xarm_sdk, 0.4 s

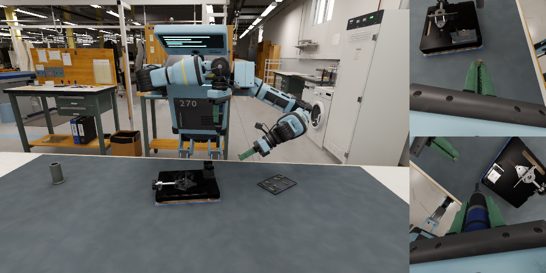R 428 121 1030, 0 0 -100, 86 -51 0, 31. L 430 229 858, 7 -82 -57, -97 8 -24, 4. Base. Camera 1337 122 1271, -94 -6 -33, -7 100 1
right.set_servo_cartesian([428.1, 120.9, 1030.3, 179.7, -0.1, 59.7])
right.set_gripper_position(242)
left.set_servo_cartesian([430.5, 229.0, 858.1, -157.2, -52.2, -113.2])
left.set_gripper_position(28)
base.move(0.0, 0.0, 0.0)

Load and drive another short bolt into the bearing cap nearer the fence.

right.set_servo_cartesian([420.2, 126.5, 1020.9, 180.0, 0.0, 59.6])
right.set_gripper_position(2)
left.set_servo_cartesian([417.9, 140.8, 862.0, -168.0, -78.0, -97.3])
left.set_gripper_position(0)
base.move(-0.1, 0.0, 0.0)
